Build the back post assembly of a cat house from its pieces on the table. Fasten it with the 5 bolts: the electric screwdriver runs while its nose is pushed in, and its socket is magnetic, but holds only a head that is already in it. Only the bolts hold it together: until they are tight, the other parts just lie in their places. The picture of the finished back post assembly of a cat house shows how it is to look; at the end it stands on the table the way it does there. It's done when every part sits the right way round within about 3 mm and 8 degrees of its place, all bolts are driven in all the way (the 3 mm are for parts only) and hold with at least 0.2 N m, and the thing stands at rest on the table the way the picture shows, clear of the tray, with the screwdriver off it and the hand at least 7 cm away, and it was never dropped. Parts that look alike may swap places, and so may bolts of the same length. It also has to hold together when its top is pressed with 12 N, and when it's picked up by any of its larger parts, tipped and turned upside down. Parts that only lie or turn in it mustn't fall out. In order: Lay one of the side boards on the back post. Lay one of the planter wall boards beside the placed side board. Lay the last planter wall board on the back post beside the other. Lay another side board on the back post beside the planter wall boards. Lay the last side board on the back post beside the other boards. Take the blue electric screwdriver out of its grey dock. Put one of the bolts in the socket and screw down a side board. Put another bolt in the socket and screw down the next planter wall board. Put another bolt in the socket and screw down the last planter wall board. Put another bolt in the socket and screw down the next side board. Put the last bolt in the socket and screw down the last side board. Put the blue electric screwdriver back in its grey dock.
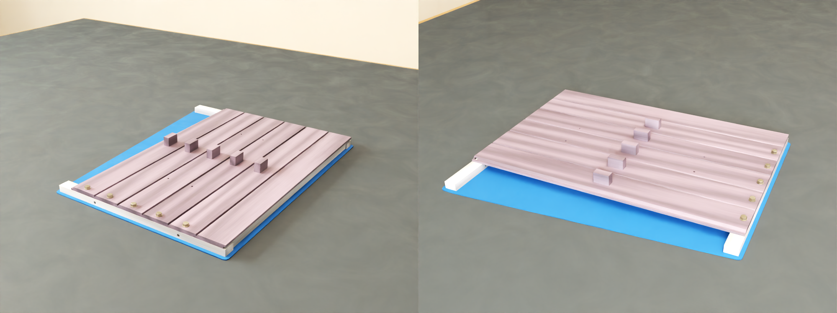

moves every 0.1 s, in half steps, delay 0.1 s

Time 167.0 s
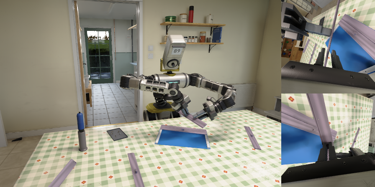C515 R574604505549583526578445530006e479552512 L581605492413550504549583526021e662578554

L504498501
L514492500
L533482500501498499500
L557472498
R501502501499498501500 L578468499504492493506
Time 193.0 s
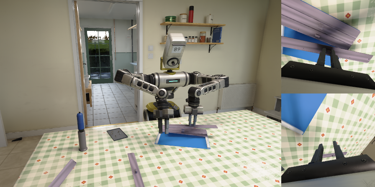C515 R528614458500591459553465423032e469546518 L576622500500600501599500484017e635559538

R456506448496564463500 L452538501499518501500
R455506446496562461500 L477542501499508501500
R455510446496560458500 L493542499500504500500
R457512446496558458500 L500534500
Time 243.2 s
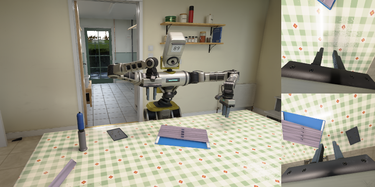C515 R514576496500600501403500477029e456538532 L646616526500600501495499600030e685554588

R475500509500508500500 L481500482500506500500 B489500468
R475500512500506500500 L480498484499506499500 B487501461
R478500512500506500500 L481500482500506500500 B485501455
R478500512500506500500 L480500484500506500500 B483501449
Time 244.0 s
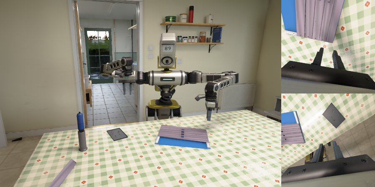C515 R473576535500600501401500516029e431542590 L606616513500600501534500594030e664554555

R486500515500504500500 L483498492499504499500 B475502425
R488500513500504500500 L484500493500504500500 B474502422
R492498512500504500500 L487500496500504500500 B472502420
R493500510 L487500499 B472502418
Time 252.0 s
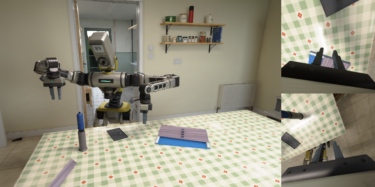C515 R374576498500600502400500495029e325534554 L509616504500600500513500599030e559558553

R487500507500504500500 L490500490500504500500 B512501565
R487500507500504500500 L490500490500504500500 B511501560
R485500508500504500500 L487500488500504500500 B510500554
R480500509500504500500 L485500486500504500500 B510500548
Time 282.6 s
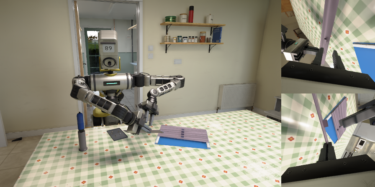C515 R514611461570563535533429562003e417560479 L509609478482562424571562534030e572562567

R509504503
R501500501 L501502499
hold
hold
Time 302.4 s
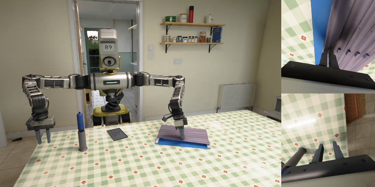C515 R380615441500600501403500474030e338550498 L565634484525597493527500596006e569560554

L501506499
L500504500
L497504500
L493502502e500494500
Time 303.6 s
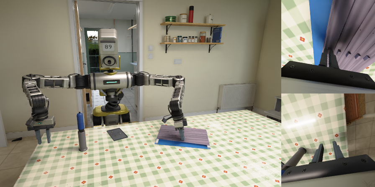C515 R380615441500600501403500474030e338549498 L564636484525597493527500596006e569560554

L500504500
hold
L500504500
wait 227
L500504500500500500515
L500502500
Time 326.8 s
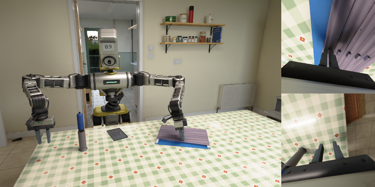C515 R380615441500600501403500474030e338549498 L564636484525597493527500596006e569560554

L501494499
L500480500
L494460503500498503500
L485436505502496504500
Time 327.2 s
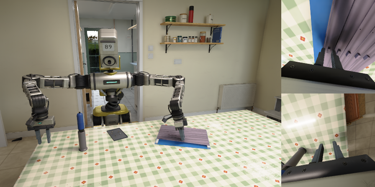C515 R380615441500600501403500474030e338549498 L565634484525597493527500596021e569560554

L464424512500490508506
R500500500 L438432522500480514500
L422442528502474518503
L415448532503474520500
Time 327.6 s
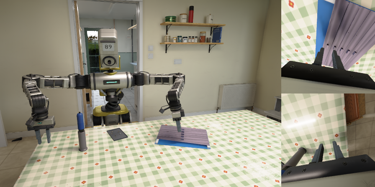C515 R380615441500600501403500474030e338549498 L557620487519598495519501598027e570556557

L415452532503474520500e499480504
L419456533502474521500
L434464529503478517500
L455474521502486513500
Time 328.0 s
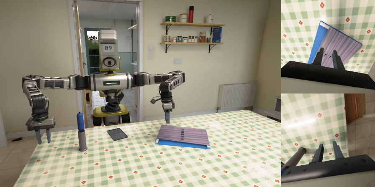C515 R380615441500600501403500474030e338551498 L537608495504600499498501600029e570552559

L473488511502492507500
L489496503
hold
hold
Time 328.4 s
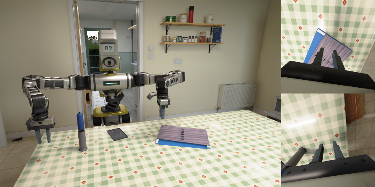C515 R380615441500600501403500474030e338551498 L533606497500600500492500600029e570551559

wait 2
R500502500 L500502500
R500512500 L500512500
R500526500e500520500 L500528500e501526501
R500538500e500534500 L500538500e501540501
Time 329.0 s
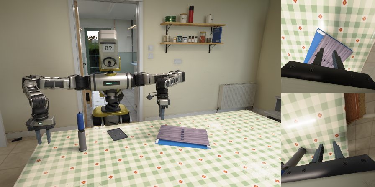C515 R380617441500600501403500474030e338552498 L533608497500600500492500600029e570553558

R500534500e499536501 L500534500e501538501
R500518500 L500518500
L500506500
hold
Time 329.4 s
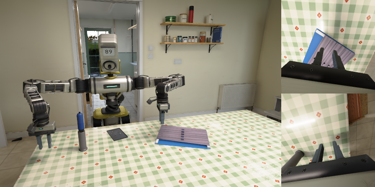C515 R380623441499600501403500474030e338557498 L533613497500600500492500600029e570559558

hold
hold
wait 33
L496498499499500501503
L483494498499496501500
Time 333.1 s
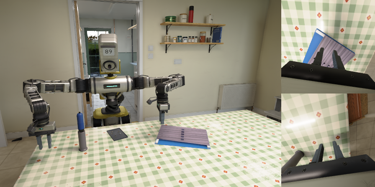C515 R380623441500600501403500474030e338557498 L533614497500600500492500600029e570558558

L464488494499492504505
L437478491496486507500
L415468486493480510507
L402462482493478513500
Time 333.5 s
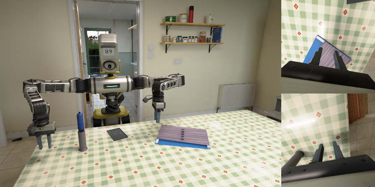C515 R380623441499600501403500474030e338557498 L520609494495600497482503598044e568556553

L398462480492478514506e474474448
L399462479492478514500
L399462482492478514505
L399462482493476513500
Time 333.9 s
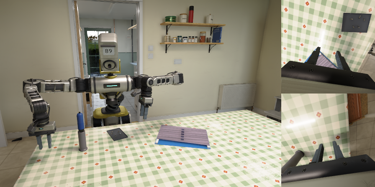C515 R380623441499600501403500474030e338556498 L498601490486599490466505594055e562551541

L398460480493476513504
R500500500 L395460480492478514500e449466449
L396462482492478514500
L398464480492476514500
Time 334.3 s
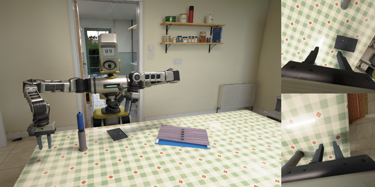C515 R380623441499600501403500474030e338557498 L479593487480597483452506588059e554546532

L398466480492476514500
L395466480492478514500
L395464480493478513505
L396462479493476513500
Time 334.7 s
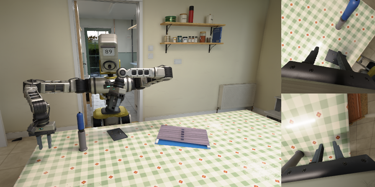C515 R380623441499600501403500474030e338557498 L456586483475593474437505578059e540540522

L397460478492476514500e417462474
L396460479492478514500
L400468480492480512500
L417490477493484510500
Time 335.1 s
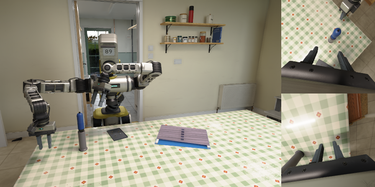C515 R380623441499600501403500474030e338557498 L434578478472589465424502565064e522532516

L438512475495488509500
L465526476497494506503
L484526482499498501500
L496516493500500500494
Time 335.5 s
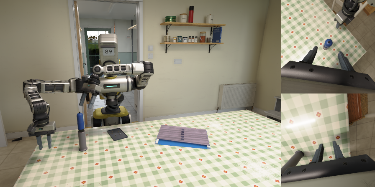C515 R380623441499600501403500474030e338557498 L422581473471587460420500559067e508533512

L499504499
hold
hold
hold
hold
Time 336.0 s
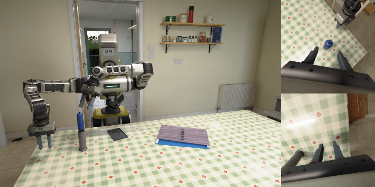C515 R380623441500600501403500474030e338557498 L422581473470587460420500560062e508533512

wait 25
L499506499
L496516493
L491528486
L487538482500500500496
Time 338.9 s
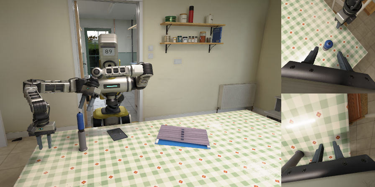C515 R380623441500600501403500474030e338557498 L421584472470587460420500560062e508534511

L485546481
L485550478500500500496
L485550475
L484552476
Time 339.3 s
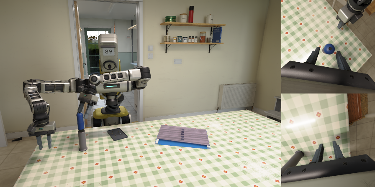C515 R380623441500600501403500474030e338557498 L418594467471587460420500560054e504539509

L485542481
L490530488
L494516495
L499506499499500501503
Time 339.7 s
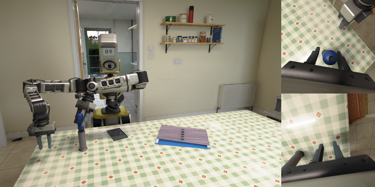C515 R380623441500600501403500474030e338557498 L416602464471587460420500560054e500545507

hold
L500498500499500499460
L500498500499500499460
L500500500500500500460
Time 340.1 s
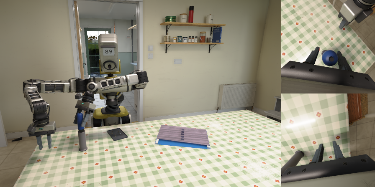C515 R380623441500600501403500474030e338557498 L415602464471587459420501560057e500545507

hold
hold
L500500500500500500461
L501500499
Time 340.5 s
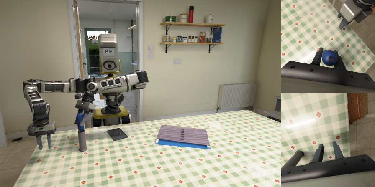C515 R380623441500600501403500474030e338557498 L415602464470587460420500560034e500545507

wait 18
L501490499
L500476497
L499450499
R500500500500500500503 L499426504
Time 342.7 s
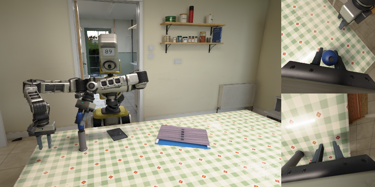C515 R380623441500600501403500474030e338557498 L416600463471587460420500559034e500544507

R508498500500494500500 L499412504
R521494501500486500494 L499410501
R545490499500472500500 L503410500
R569486497500458500496 L510412501
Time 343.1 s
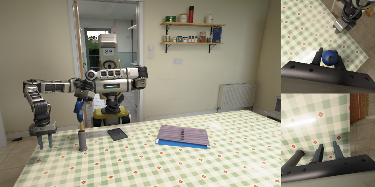C515 R382622441500600501405500470026e339557497 L415583464471587460420500560034e500537509

R588482495500448500500 L541430503500498500500
R597480493500444500497 L577454506500496500500
R602482497500440500500 L599470508500494500500
R603484504501438499497e563484463 L604476510500494500500e590488527
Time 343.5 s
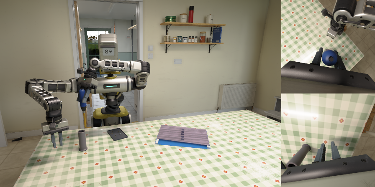C515 R399619440499600501421500438019e348554490 L424568464471587459419501559034e506531513

R601486515500436497500 L602478511500494500500
R600486525499436499497 L604478513500494500500
R594494537500434500500 L605482511500494500500
R592498545500434500500 L605488511501494499500
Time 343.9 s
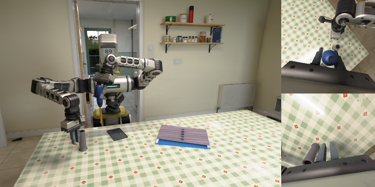C515 R421616443500600501458500409013e362552483 L446563467473586458416501555034e526530519

R585504556500436500500 L605496511501494499500
R578508566499438499500 L606500512500494500500
R567514574500442497500e537498490 L608508514500494500500
R560518582501446499503 L607516515
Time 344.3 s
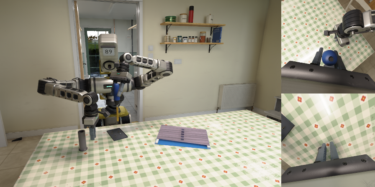C515 R439616454499600500506500400013e372552479 L469562469475586456414501551034e543534528

R552522588500450500500 L602526514501496499500
R545524592500452500495 L602530511501494499500e557532559
R537524592501454499500 L601532510500494500500
R534524592501456499500 L598532510500494500500
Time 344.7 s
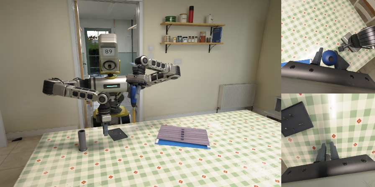C515 R452621475499600500547500412011e382553477 L494568472477587456412501548034e560543543

R535524591500456500500 L594532509500494500500
R537526592500456500500 L589530507500494500500
R537526589500458500500e564506500 L571522506
R534526587501460499500 L545514504501498499500e512510528
